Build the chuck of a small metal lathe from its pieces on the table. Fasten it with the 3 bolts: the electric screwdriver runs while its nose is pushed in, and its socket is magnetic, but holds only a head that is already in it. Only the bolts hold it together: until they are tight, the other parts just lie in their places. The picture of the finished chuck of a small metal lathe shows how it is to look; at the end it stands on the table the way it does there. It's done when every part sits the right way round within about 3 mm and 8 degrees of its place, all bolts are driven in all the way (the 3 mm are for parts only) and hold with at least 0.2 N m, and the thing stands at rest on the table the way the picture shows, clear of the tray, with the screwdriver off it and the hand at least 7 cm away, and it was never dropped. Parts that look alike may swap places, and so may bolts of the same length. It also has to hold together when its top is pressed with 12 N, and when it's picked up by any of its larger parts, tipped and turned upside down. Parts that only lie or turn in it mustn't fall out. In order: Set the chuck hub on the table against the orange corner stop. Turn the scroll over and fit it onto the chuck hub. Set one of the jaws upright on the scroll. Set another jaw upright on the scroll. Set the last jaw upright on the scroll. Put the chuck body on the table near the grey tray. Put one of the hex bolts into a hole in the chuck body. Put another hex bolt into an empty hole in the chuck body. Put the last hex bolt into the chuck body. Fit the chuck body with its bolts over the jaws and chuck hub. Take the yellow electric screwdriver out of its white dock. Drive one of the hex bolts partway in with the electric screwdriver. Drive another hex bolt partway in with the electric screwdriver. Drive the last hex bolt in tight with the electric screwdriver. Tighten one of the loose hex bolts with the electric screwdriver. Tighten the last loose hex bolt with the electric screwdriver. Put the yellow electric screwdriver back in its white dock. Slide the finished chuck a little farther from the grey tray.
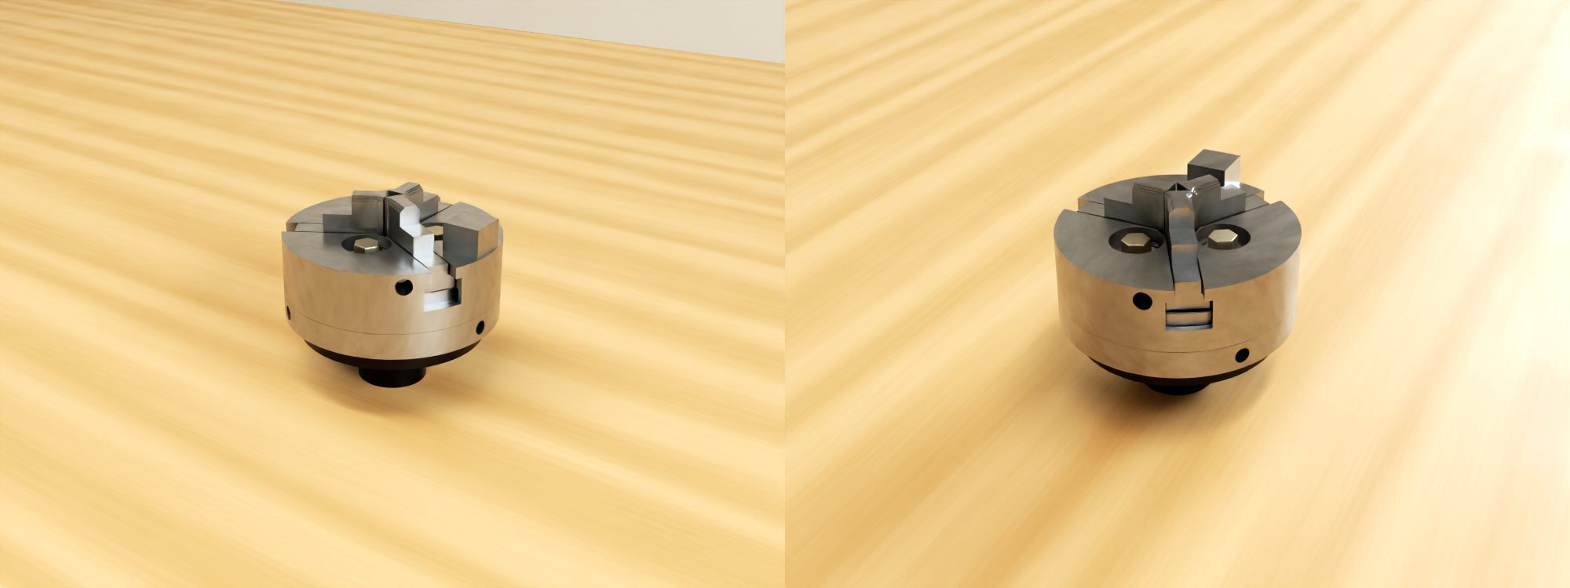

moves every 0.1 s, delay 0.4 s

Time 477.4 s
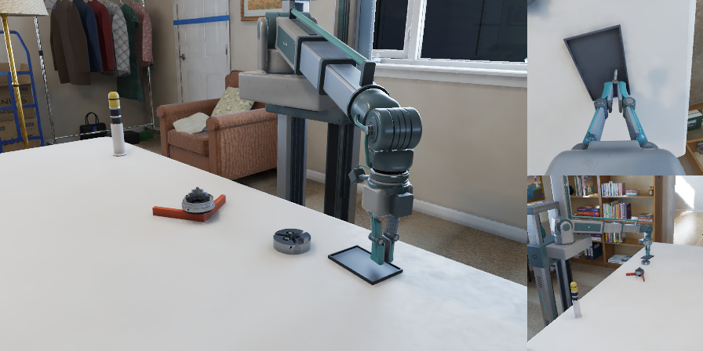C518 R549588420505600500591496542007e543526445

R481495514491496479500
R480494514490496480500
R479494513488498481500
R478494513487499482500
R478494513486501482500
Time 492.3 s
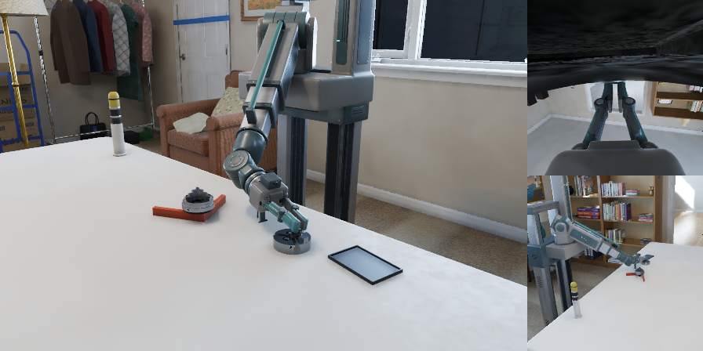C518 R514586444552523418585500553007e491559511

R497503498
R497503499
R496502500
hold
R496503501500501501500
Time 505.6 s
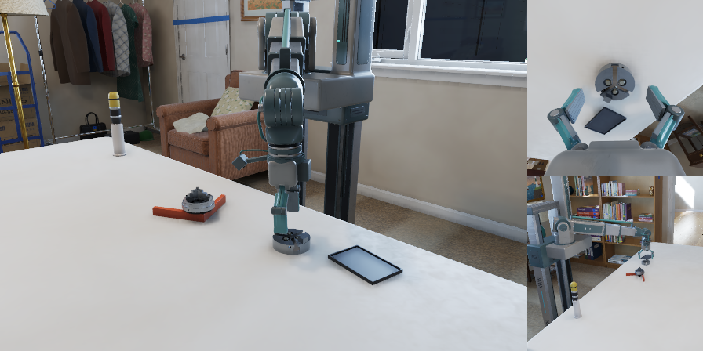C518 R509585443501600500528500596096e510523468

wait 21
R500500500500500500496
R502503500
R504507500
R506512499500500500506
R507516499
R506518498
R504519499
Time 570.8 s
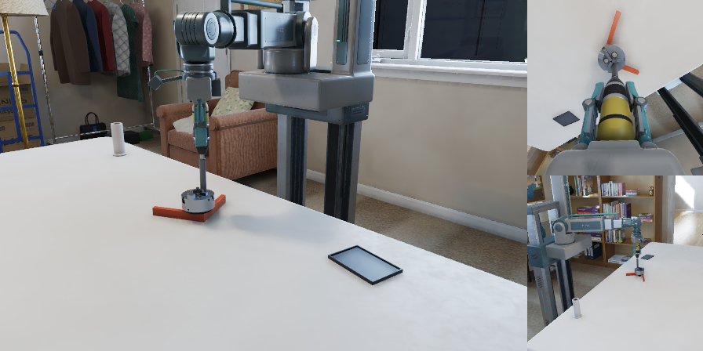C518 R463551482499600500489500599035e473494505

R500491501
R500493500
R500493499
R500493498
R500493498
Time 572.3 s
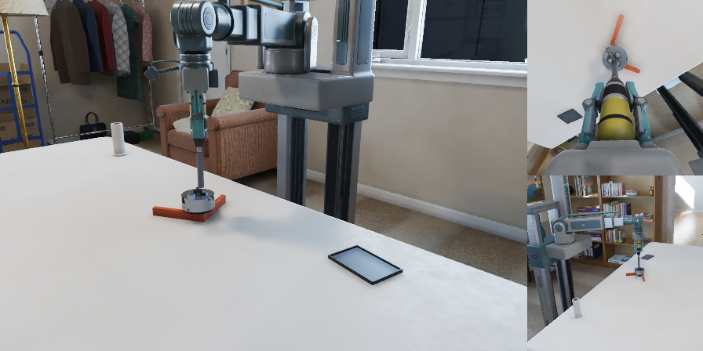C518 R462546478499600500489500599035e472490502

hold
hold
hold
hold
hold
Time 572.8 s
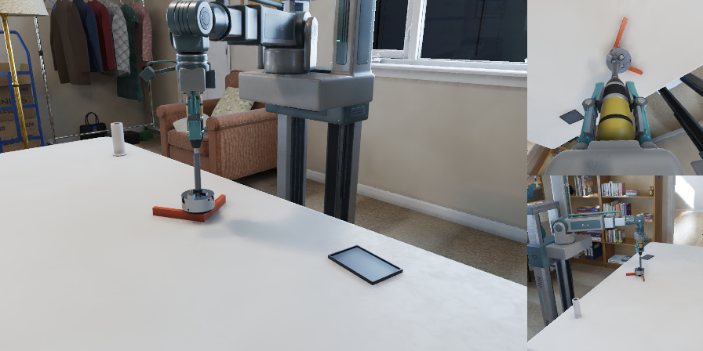C518 R460546476499600500489500599035e470490499

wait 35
R500502500
R501505500
R502507501
R502505501
R501504501
R500503500
R500503500
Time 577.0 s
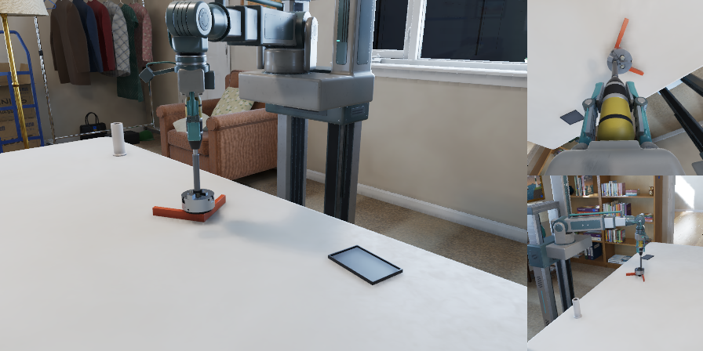C518 R461547476499600500489500599035e471491499

R501504500
R501505500
R502506500
R501506500
R501507500
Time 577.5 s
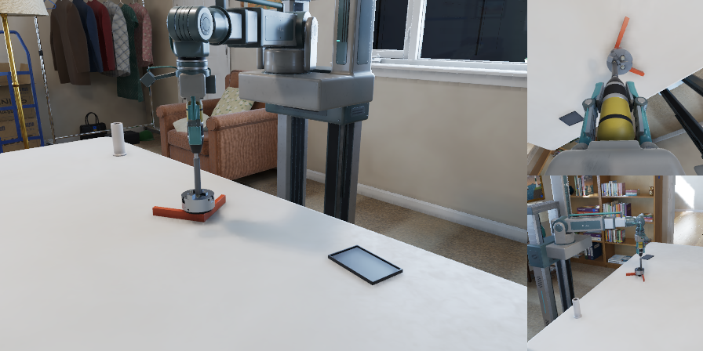C518 R461549476499600499489501599035e471492499

hold
hold
hold
R501506500501500498500
hold
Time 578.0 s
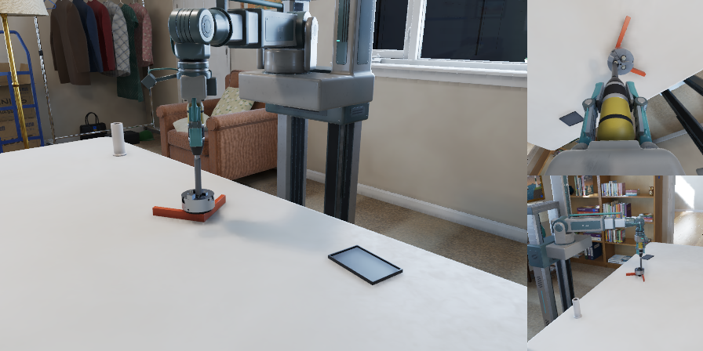C518 R461550475498600498489502599035e471493499

hold
R501503500
hold
hold
hold
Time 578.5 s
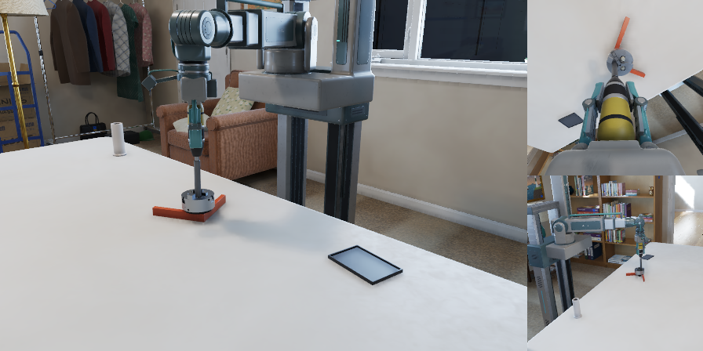C518 R461550476498600499489501599035e471494499

hold
hold
hold
hold
hold
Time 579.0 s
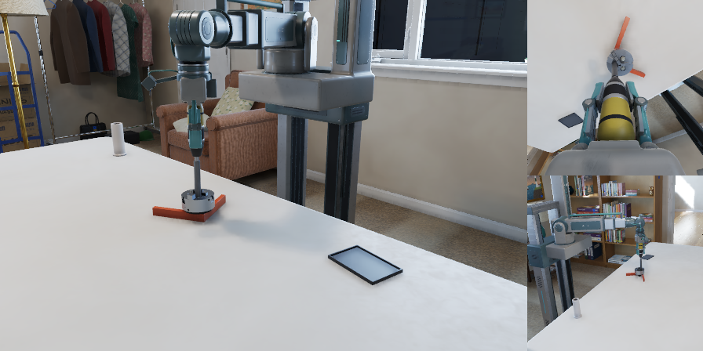C518 R461551476498600500489500599035e471494499

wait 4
R499502500
R497502500
hold
hold
hold
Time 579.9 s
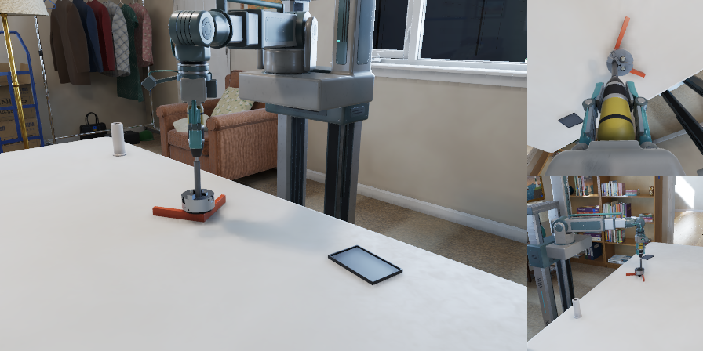C518 R461551476498600500489500599035e471494499

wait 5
R500501500
R500499500
R500496500
R500495500
R500493501
R500492501
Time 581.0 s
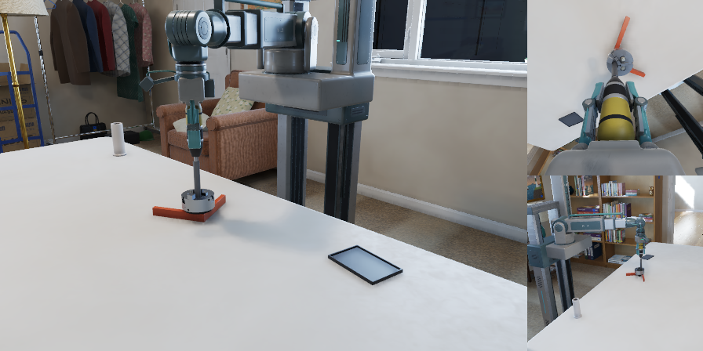C518 R461550476500600500489500599035e470493499

R500491501
R499492500
R499492501
R498492502
R498494503
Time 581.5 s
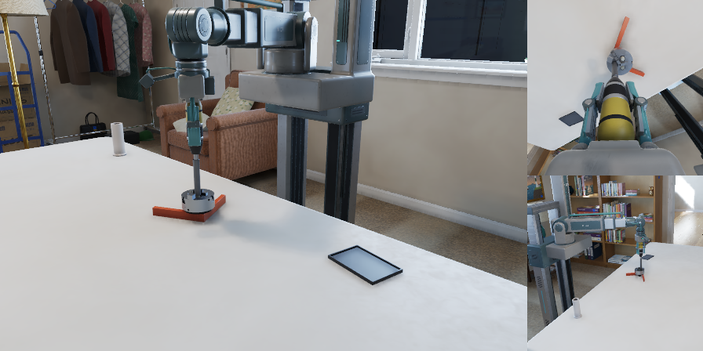C518 R461549476500600500489500599035e470492499

R497496504
R497498505
R496498506
R496498506
R495498506
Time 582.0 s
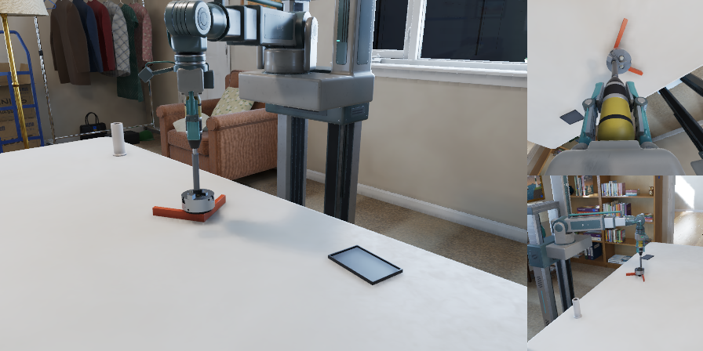C518 R460546476500600500489500599035e470490499

R496499506
R496499506
R496500506
R496500506
R497500505
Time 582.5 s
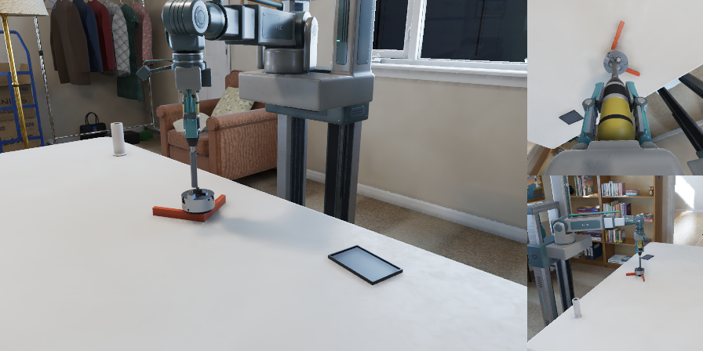C518 R458545479500600500489500599035e468489502

hold
hold
hold
hold
hold
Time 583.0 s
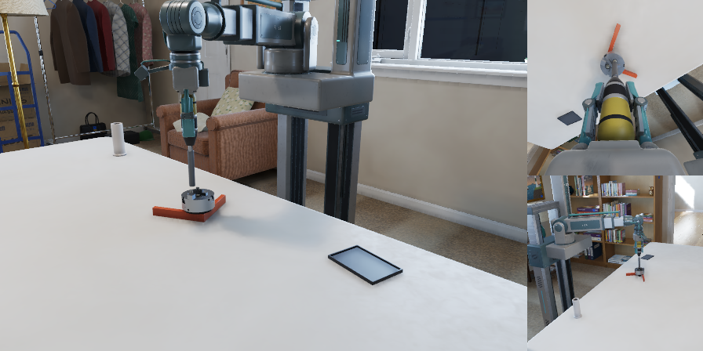C518 R457546481500600500489500599035e467490504

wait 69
R500501500
R500504500
R500506500
R501505500
R501504500
R500503500
R500503500
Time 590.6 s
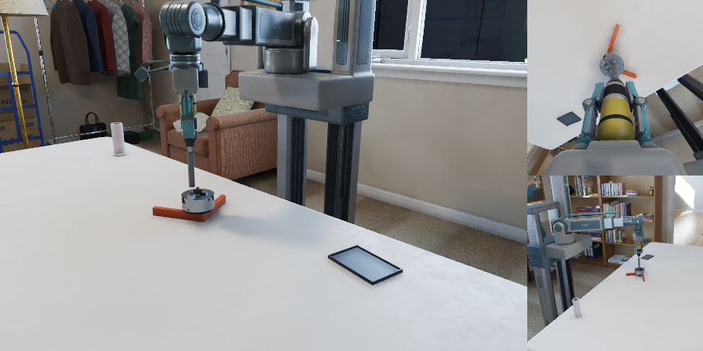C518 R457547481500600500489500599035e467491504

R500502500
R501503500
R501503500
R501504500
R501503501
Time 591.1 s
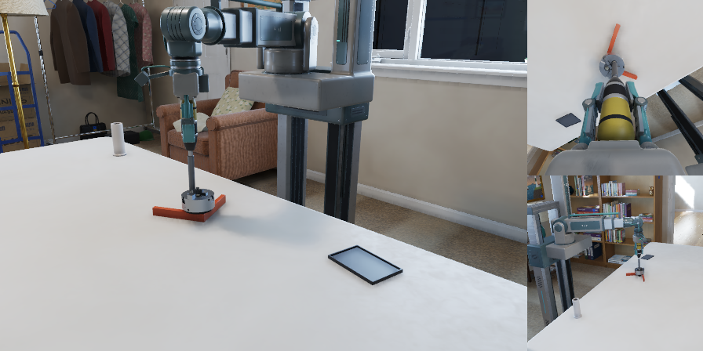C518 R457549481500600500489500599035e467492504

hold
hold
R500502500
hold
hold
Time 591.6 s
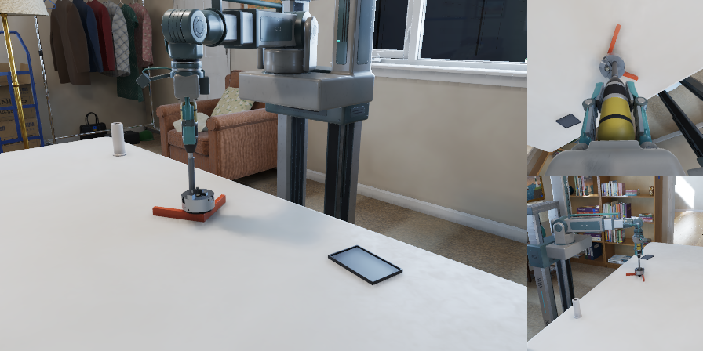C518 R457550481499600499489501599035e468493504

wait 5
R501503501
R501506501
R501509500
R500511500
R500511500
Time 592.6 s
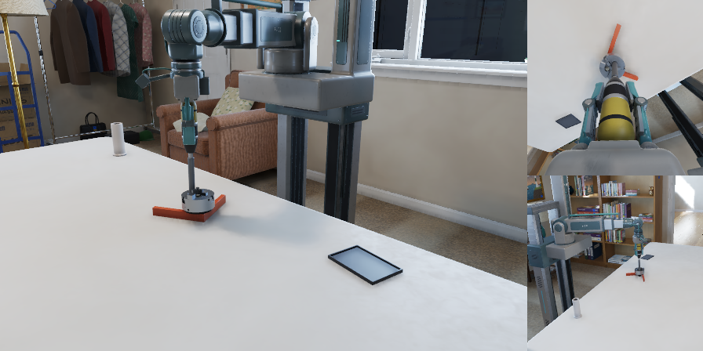C518 R457550481499600499489501599035e468493504

R500512499
R499512497
R499513496
R499513495
R499513494
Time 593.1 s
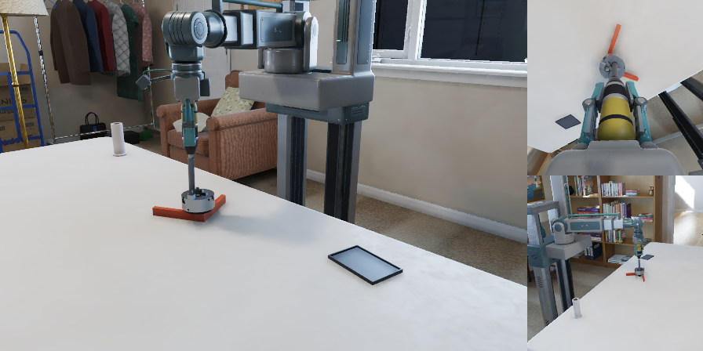C518 R457551481499600499489501599035e468494504

R498513494
hold
R499513496
R499513496
hold
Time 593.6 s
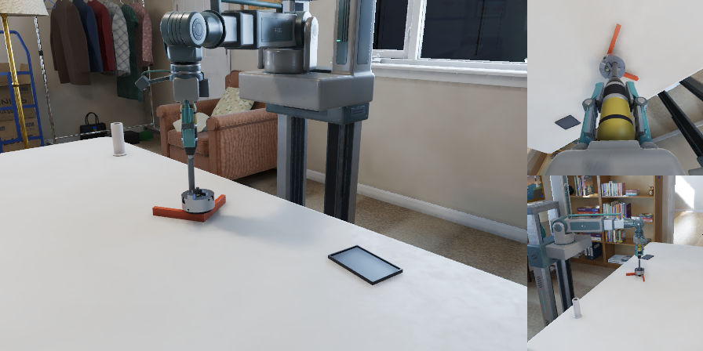C518 R457551480499600501489499599035e467494501

R499514496
hold
hold
hold
hold
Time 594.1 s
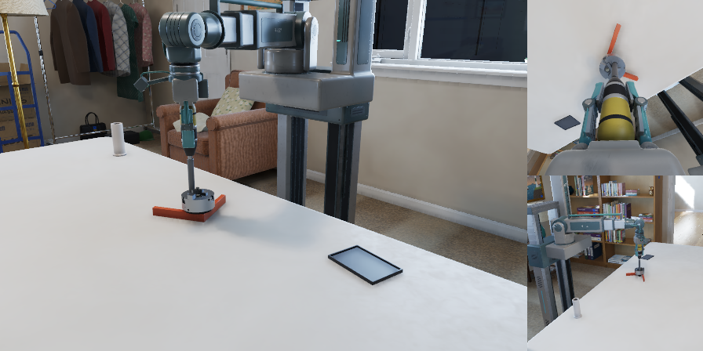C518 R457551480500600502489498599035e467495501

hold
R499513496
R499514496
hold
hold
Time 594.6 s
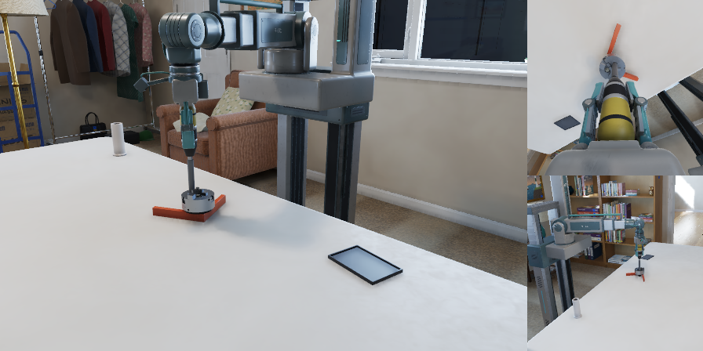C518 R457552480500600502489498599035e467495501

hold
hold
hold
R499513496
R499514496
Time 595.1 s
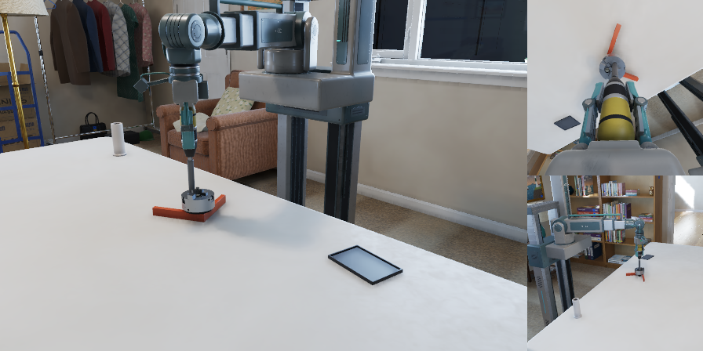C518 R456552480500600502489498599035e467495501

hold
hold
R499514496
hold
hold
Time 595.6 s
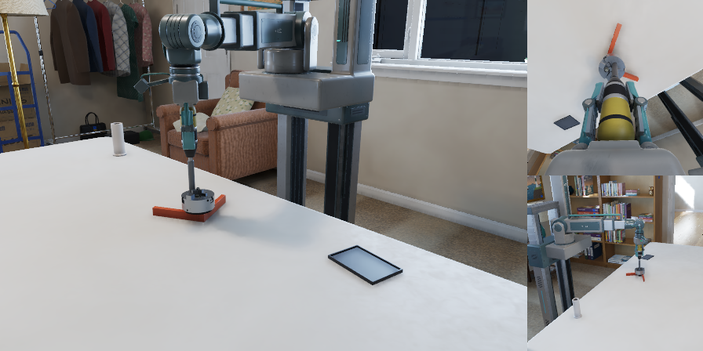C518 R457552480500600501488499599035e467495501

hold
hold
hold
hold
hold
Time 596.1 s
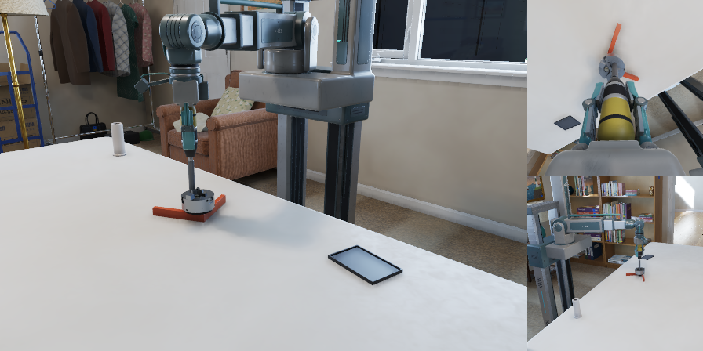C518 R457552480500600501489499599035e467495501

hold
hold
hold
hold
hold
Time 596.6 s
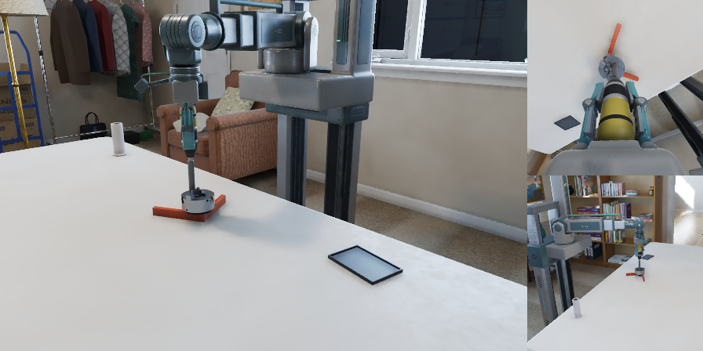C518 R457552480500600501489499599035e467495501

hold
hold
hold
hold
hold
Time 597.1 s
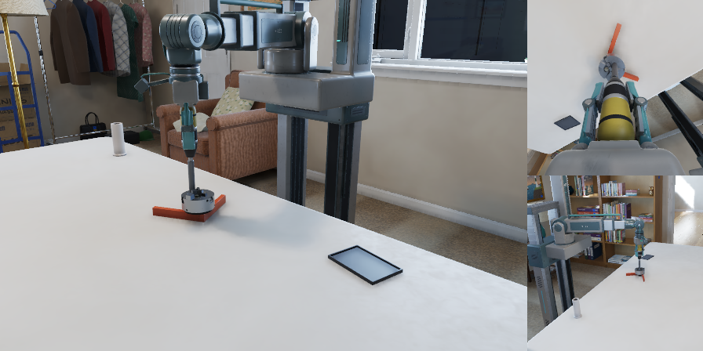C518 R457552480500600501489499599035e467495501

hold
hold
hold
hold
hold
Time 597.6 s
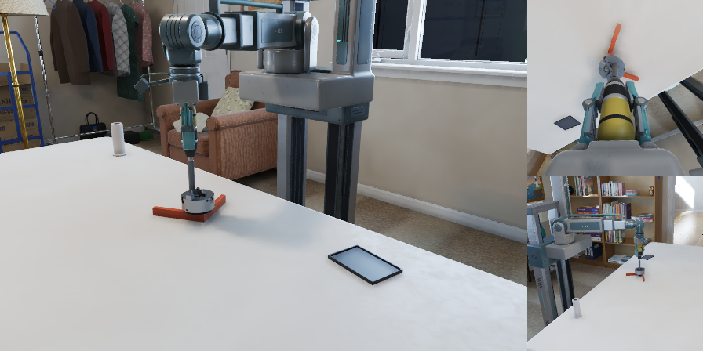C518 R457552480500600501489499599035e467495501

hold
hold
hold
hold
hold
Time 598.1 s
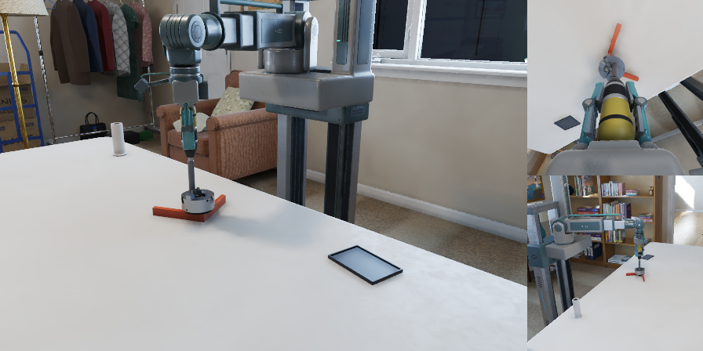C518 R457552480500600501489499599035e467495501

hold
hold
hold
hold
hold
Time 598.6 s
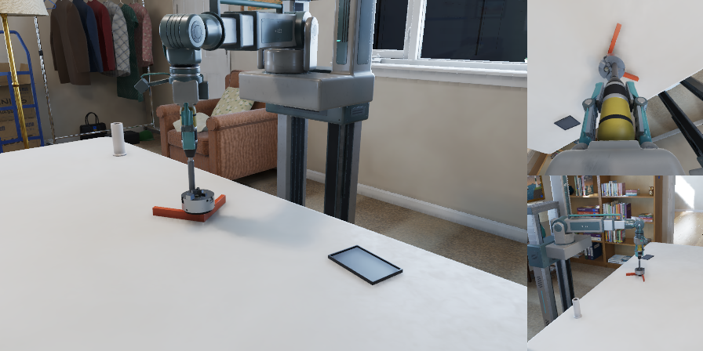C518 R457552480500600501489499599035e467495501

hold
hold
hold
hold
hold
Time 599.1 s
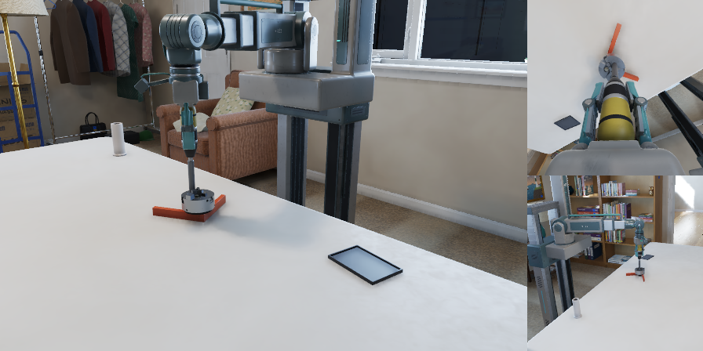C518 R457552480500600501489499599035e467495501

hold
hold
hold
hold
hold
